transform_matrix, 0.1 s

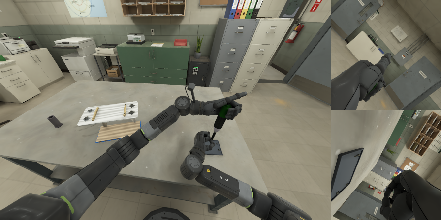R 465 -185 883, 42 -88 -21, 90 43 0, 0, tips 18 40 106, 19 53 107, 7 44 69, -10 42 61, -21 40 56. L 415 -222 1106, -74 -67 4, -67 73 -12, 0, tips 65 -95 80, 21 -40 75, 5 -39 76, -11 -35 75, -29 -44 76. Base. Head 7 38. Camera 105 10 1376, 75 10 -65, 13 -99 -1
right matrix: -0.089 0.905 0.417 0.465 0.190 0.426 -0.885 -0.185 -0.978 0.001 -0.209 0.883; gripper: 0.000; thumb: 0.018 0.040 0.106; index: 0.019 0.053 0.107; middle: 0.007 0.044 0.069; ring: -0.010 0.042 0.061; little: -0.021 0.040 0.056
left matrix: -0.046 -0.670 -0.741 0.415 0.115 0.733 -0.670 -0.222 0.992 -0.116 0.043 1.106; gripper: 0.000; thumb: 0.065 -0.095 0.080; index: 0.021 -0.040 0.075; middle: 0.005 -0.039 0.076; ring: -0.011 -0.035 0.075; little: -0.029 -0.044 0.076
base: 0.000 0.000 0.000
head: 0.129 0.659

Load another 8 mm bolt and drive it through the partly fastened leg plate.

right matrix: -0.089 0.905 0.417 0.464 0.189 0.426 -0.885 -0.185 -0.978 0.000 -0.209 0.883; thumb: 0.018 0.041 0.106; index: 0.019 0.053 0.106; middle: 0.007 0.044 0.068
left matrix: -0.050 -0.708 -0.705 0.418 0.112 0.697 -0.708 -0.223 0.992 -0.115 0.044 1.106; gripper: 0.001; thumb: 0.064 -0.096 0.080; index: 0.021 -0.040 0.070; middle: 0.005 -0.041 0.071; ring: -0.011 -0.036 0.071; little: -0.029 -0.043 0.074
